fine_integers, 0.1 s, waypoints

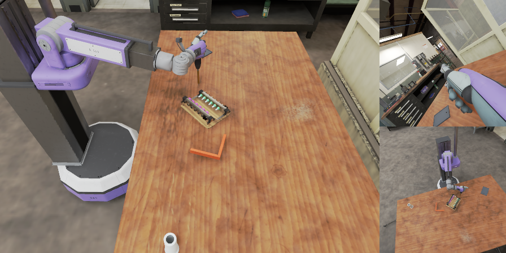R 652 73 1036, -26 95 -16, 96 27 6, 0, tips 56 99 78, 22 30 63, 5 28 65, -11 29 68, -28 37 72. Base. Camera 653 -1021 1655, -1 66 -75, 100 2 0
65244,7317,103622,-10721,-14967,-9908,0,5624,9914,7815,2202,3019,6281,511,2818,6453,-1101,2910,6774,-2756,3670,7240,0,0,0

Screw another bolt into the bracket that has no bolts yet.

66589,5173,102871,-10658,-14108,-10293,0,5597,9928,7807,2167,3195,5989,510,3038,5687,-1155,3033,6154,-2766,3669,7010,11,-30,0
